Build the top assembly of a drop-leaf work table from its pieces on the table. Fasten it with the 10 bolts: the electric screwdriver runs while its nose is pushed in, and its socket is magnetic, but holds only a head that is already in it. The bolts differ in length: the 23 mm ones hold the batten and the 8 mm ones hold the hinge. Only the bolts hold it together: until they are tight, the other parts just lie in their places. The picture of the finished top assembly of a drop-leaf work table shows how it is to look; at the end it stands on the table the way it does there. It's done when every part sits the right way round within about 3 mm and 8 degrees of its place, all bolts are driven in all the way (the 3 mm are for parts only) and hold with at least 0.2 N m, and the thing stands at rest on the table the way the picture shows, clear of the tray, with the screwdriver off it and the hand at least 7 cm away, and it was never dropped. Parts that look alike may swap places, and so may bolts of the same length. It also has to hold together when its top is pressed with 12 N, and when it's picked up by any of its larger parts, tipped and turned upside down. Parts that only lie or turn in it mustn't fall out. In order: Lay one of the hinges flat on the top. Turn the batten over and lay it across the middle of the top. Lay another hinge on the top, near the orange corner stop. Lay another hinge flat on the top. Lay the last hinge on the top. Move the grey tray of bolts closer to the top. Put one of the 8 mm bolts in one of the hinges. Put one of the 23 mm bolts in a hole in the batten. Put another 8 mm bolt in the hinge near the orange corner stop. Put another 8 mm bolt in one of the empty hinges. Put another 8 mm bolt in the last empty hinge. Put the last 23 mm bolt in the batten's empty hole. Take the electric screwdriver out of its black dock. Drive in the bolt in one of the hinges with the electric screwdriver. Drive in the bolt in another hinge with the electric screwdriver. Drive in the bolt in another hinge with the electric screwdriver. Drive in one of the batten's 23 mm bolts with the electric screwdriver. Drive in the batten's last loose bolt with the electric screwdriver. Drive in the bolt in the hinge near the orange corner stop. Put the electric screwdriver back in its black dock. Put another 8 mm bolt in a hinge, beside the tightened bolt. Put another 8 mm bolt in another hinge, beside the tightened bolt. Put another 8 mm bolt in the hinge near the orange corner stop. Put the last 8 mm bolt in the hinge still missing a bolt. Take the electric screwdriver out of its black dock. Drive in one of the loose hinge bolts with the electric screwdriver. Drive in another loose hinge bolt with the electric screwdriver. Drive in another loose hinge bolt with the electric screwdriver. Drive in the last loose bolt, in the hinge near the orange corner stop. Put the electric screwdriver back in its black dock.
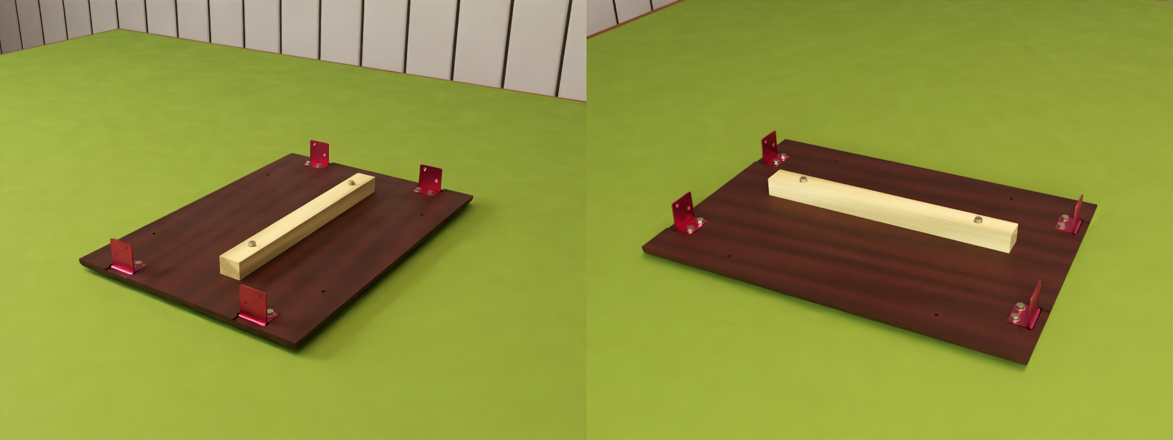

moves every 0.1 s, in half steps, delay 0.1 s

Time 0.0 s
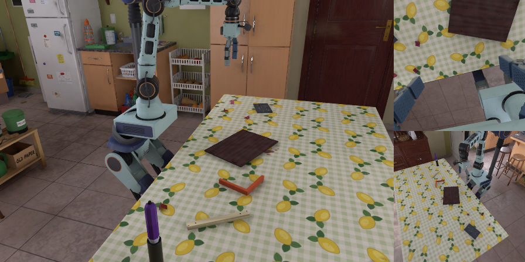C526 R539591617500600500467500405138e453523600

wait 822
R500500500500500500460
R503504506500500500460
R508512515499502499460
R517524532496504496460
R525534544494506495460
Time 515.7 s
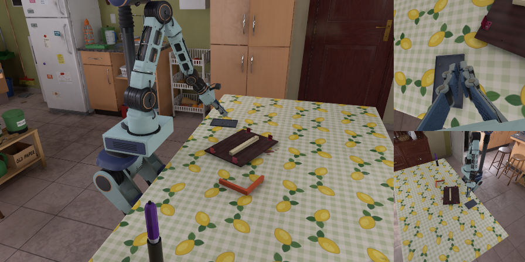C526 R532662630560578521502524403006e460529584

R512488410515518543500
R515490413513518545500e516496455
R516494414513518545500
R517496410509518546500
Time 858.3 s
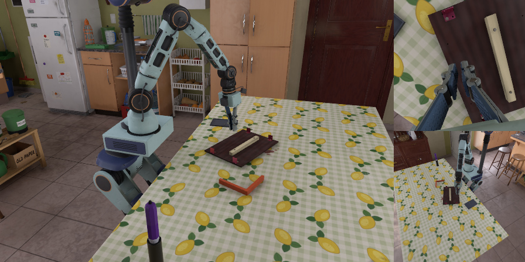C526 R543666599516599502565491425010e480533567

R550496584521508468500
R534498575523508469500
R518500560520508472500
R508502551519506474500
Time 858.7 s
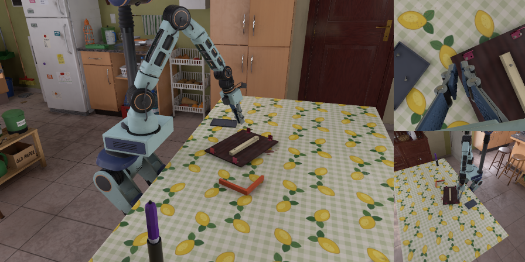C526 R553666616537592514558489419010e479534576

R495502547519506477500
R483502539520506478500
R476500535519506477500e445512575
R461502540521506474500
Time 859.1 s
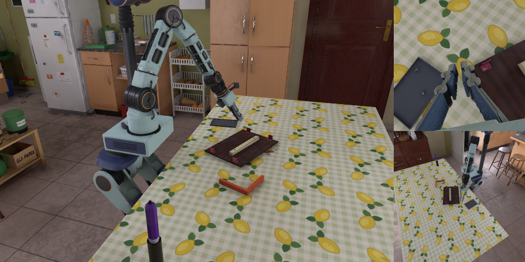C526 R552666626553581524552491415010e470535592

R448506545526506469500
R437510545527506468500e439544596
R431514545526506469500
R441520544522504476500
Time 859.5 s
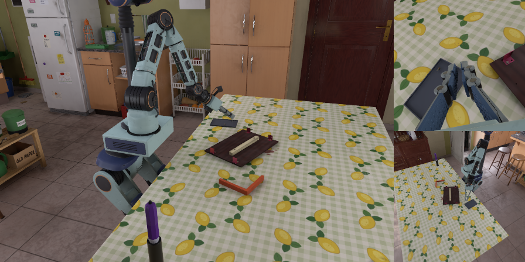C526 R540667635571561535547496412010e458541609

R458528537515502484500
R477530522508502491500
R490526507
R499516501
